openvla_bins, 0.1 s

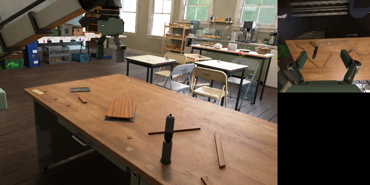R -98 -109 776, -5 95 30, -70 -25 67, 96. Base. Camera 578, 6 -95 -31

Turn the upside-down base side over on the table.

128 128 128 128 128 128 255 128 112 128
